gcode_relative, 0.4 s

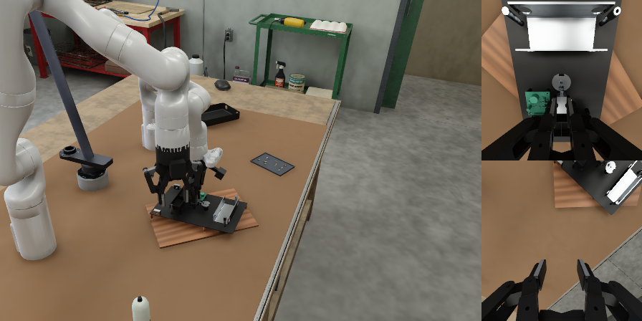R 451 -261 251, 0 0 -100, 76 64 0, 49. L 394 -15 73, 1 0 -100, 5 -100 0, 14. Camera 830 -972 829, -25 82 -51, 94 33 6

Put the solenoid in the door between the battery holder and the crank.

T2 G91 G1 X-0.2 Y0.3 Z-1.2 A0.0 B0.0 C0.0 S0.0
